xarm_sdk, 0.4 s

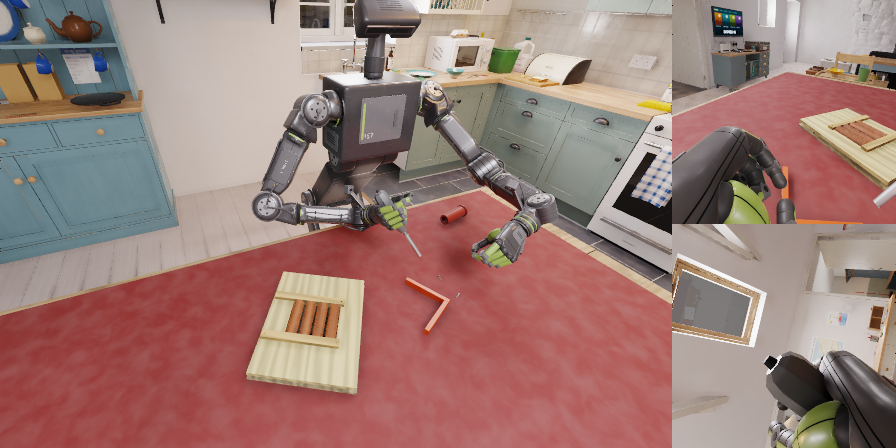R 403 -99 270, 46 60 65, 71 -69 13, 0, tips 16 40 122, 17 68 124, 6 43 77, -10 38 74, -22 36 71. L 549 18 146, -39 -60 -70, -68 70 -22, 3, tips 17 -34 106, 19 -60 108, 6 -44 74, -10 -40 66, -21 -39 59. Base. Camera 946 -582 681, -72 37 -58, 43 90 3
right.set_servo_cartesian([402.6, -98.8, 269.9, 11.0, -48.2, -142.4])
right.set_gripper_position(1)
right.move_thumb(15.5, 40.3, 121.7)
right.move_index(16.6, 68.0, 123.8)
right.move_middle(5.8, 42.9, 77.4)
right.move_ring(-9.8, 37.9, 74.4)
right.move_little(-22.0, 35.5, 70.9)
left.set_servo_cartesian([549.2, 17.8, 145.8, -162.9, -42.8, -147.4])
left.set_gripper_position(23)
left.move_thumb(17.2, -34.2, 106.3)
left.move_index(18.6, -60.1, 108.4)
left.move_middle(6.4, -43.5, 74.0)
left.move_ring(-9.6, -40.1, 65.5)
left.move_little(-21.5, -38.9, 59.2)
base.move(0.0, 0.0, 0.0)

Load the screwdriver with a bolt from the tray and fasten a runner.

right.set_servo_cartesian([402.6, -98.4, 270.7, 11.2, -48.4, -142.5])
right.set_gripper_position(4)
right.move_thumb(16.1, 44.3, 120.8)
right.move_index(16.5, 67.5, 123.7)
right.move_middle(5.9, 42.1, 73.0)
right.move_ring(-9.9, 40.8, 65.4)
right.move_little(-20.7, 39.1, 59.8)
left.set_servo_cartesian([549.1, 17.9, 145.9, -162.9, -42.8, -147.4])
left.move_thumb(17.4, -35.0, 106.4)
left.move_middle(6.3, -43.7, 73.5)
left.move_ring(-9.6, -40.1, 65.6)
left.move_little(-21.4, -38.9, 59.1)
base.move(0.1, 9.8, 0.0)
